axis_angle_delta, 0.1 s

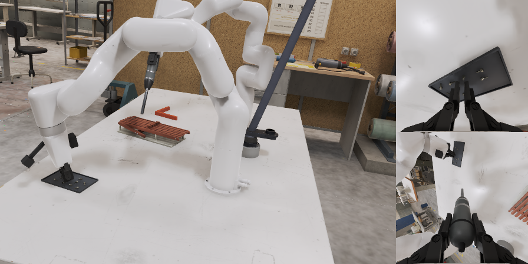R 397 128 354, -6 65 -76, 7 -76 -65, 35. L 538 507 41, -16 -16 -97, 71 -70 0, 8. Camera -16 1429 593, 15 -93 -35, -97 -20 10

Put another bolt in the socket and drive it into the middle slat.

right position: 0.0 0.0 0.1; rotation: 1.00 0.00 0.02 0.3; gripper: 2.0
left position: 0.0 -0.1 0.0; rotation: 0.02 -0.03 -1.00 0.5; gripper: 0.9
